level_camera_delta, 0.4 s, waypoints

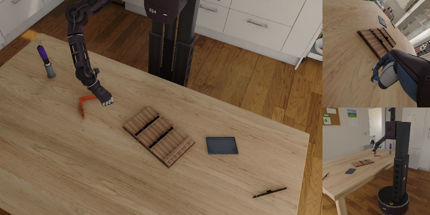R -211 1135 905, 0 100 1, 88 0 -48, 0, tips 15 35 90, 16 45 91, 6 38 53, -8 36 48, -18 35 43. Base. Camera 1208, 4 79 62, 100 -6 0

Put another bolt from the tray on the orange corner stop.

R450508510496533495500t500505498i501495497m500500500r500500500l500499501 B500500500
